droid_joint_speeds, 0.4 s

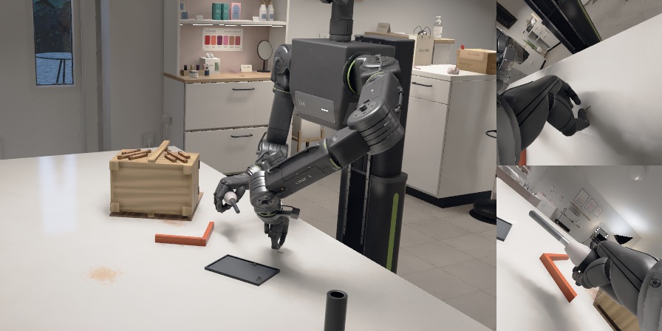R joints 5 9 -60 110 -50 -71 68, 425 38 67, 51 4 -86, 86 -4 50, 0, tips 13 38 102, 17 47 104, 5 28 97, -11 39 103, -24 40 91. L joints 75 53 -114 97 117 -62 -112, 355 220 14, 0 0 -100, 76 65 0, 3, tips 15 -28 91, 15 -51 92, 6 -36 62, -8 -34 55, -18 -33 50. Torso joints 729. Base. Camera 1152 1484 622, -47 -84 -26, -88 48 4

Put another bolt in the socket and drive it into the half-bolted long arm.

[0.00, 0.00, 0.00, 0.00, 0.00, 0.00, 0.00, 1.00, 0.000, 0.000, 0.000, 0.000, 0.000, 0.000, 0.000, 0.000, 0.000, 0.000, 0.000, 0.000, 0.000, 0.000, 0.000, 0.04, -0.05, 0.00, -0.02, 0.03, -0.02, 0.03, 0.97, 0.000, 0.000, 0.000, 0.000, 0.000, 0.000, 0.000, 0.000, 0.000, 0.000, 0.000, 0.000, 0.000, 0.000, 0.000, 0.000, 0.000, 0.000, 0.000]
